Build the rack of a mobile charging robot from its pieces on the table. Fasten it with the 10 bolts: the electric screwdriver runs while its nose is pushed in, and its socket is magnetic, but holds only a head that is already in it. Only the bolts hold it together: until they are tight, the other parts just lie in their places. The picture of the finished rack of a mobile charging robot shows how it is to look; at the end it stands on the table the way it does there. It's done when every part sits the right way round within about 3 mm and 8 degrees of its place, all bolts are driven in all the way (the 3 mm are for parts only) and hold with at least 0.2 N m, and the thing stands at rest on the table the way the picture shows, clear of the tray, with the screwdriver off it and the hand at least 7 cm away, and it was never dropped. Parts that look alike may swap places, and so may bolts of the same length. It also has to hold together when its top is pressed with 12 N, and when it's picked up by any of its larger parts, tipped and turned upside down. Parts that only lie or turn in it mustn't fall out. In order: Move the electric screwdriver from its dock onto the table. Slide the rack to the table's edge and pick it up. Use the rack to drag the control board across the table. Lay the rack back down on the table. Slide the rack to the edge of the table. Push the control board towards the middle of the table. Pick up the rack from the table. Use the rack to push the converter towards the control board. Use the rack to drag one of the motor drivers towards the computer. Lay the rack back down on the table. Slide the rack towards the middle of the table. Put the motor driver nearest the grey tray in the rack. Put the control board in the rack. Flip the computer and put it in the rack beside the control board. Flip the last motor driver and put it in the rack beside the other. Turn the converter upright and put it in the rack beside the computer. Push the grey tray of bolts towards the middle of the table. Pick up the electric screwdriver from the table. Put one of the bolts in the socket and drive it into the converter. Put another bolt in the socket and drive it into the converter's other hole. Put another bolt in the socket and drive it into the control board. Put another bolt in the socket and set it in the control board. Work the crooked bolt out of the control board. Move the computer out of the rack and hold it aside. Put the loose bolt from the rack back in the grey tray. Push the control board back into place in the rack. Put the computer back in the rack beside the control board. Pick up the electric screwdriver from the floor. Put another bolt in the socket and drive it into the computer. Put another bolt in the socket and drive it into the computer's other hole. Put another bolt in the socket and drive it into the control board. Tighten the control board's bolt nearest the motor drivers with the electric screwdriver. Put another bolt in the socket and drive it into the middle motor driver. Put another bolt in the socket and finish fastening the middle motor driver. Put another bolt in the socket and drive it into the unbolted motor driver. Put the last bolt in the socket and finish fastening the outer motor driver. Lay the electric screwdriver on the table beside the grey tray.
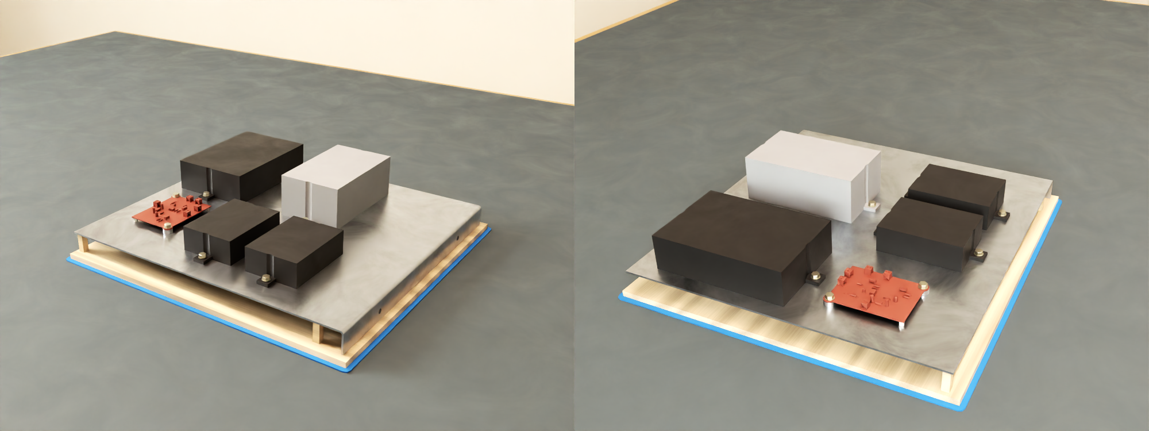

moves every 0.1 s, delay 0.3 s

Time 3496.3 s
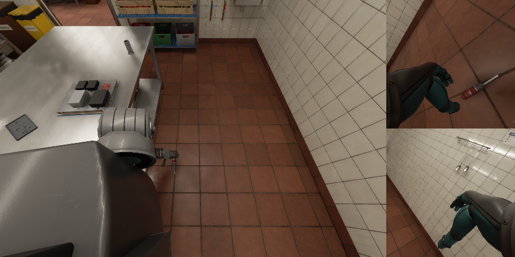C560 R610603191543587524576451543087t515496625i521598625m503597625r487598622e514627122 L451785341467592522406472479052t515487624i523419625m506419625r490460566e439645304 E580560

R500484501e497482500 L500483501e505482500
R502491501 L505490501e504490500
hold
L498499499
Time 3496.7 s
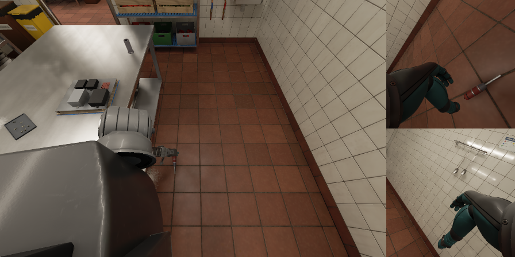C560 R611591187543587525575450543087t515496625i521598625m503597625r487598622e523619115 L451778338471593521405475480052t515487624i523419625m506419625r490460566e429642299 E580560

hold
hold
hold
hold
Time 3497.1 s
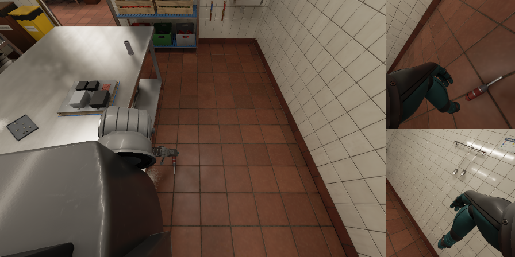C560 R609592191543587525575450543087t515496625i521598625m503597625r487598622e521619119 L451779343471593521405475480052t515487624i523419625m506419625r490460566e429642304 E580560

hold
hold
hold
hold
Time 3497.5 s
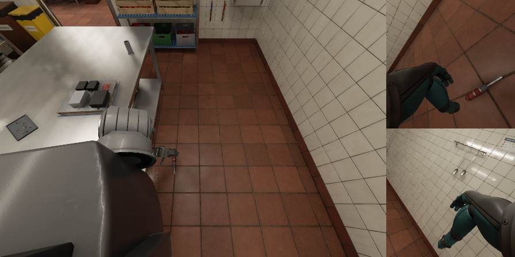C560 R610591191543587525575450543087t515496625i521598625m503597625r487598622e521619119 L451779343471593521405475480052t515487624i523419625m506419625r490460566e429642304 E580560

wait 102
B501500500
B508498500
B521496500
B536494500
B549491500
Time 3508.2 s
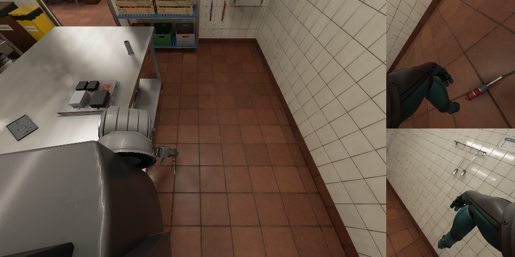C560 R610588192543587525575450544087t515496625i521598625m503597625r487598622e523616119 L449775342471593521405475479052t515487624i523419625m506419625r490460566e428639303 E580560

B558489500
B562489500
B560490500
B553491500
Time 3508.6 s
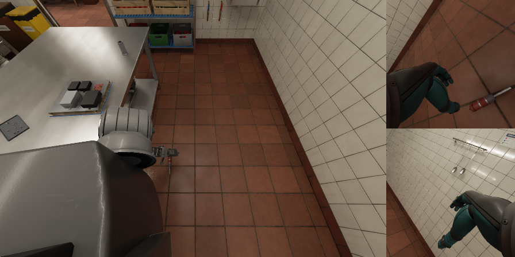C560 R613594188543587525576450542087t515496625i521598625m503597625r487598622e521621116 L455781341471593522405475481052t515487624i523419625m506419625r490460566e431645302 E580560

B542492500
B528495500
B513498500
hold
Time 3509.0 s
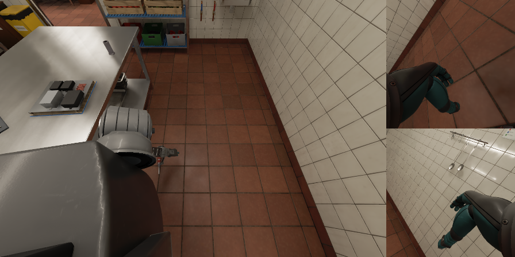C560 R611595191543587525575450543087t515496625i521598625m503597625r487598622e519623118 L453783343472593522405476480052t515487624i523419625m506419625r490460566e427646304 E580560

hold
hold
hold
hold
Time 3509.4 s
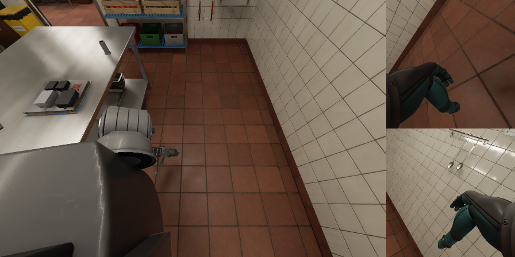C560 R608594190543587525575450543087t515496625i521598625m503597625r487598622e519621118 L450781342471593522405475480052t515487624i523419625m506419625r490460566e428644303 E580560

hold
hold
hold
hold
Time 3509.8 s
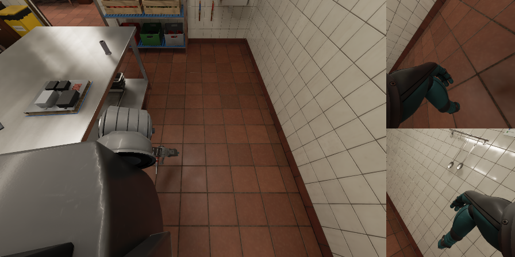C560 R609594190543587525575450543087t515496625i521598625m503597625r487598622e520621118 L451781342471593521405475480052t515487624i523419625m506419625r490460566e428644303 E580560

hold
hold
hold
hold
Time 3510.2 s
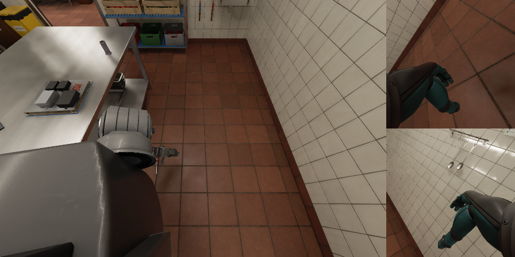C560 R609594190543587525575450543087t515496625i521598625m503597625r487598622e520621118 L450781342471593521405475480052t515487624i523419625m506419625r490460566e429644303 E580560

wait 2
L500497501
L500488501
L499477501
L499469500
